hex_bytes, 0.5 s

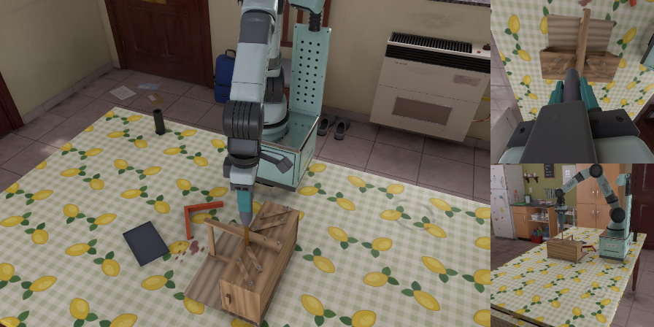R -9 649 638, 0 100 0, 16 0 99, 32. Camera 1735, -1 64 76, 100 2 0

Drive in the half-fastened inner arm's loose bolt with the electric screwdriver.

800800800800800800CED
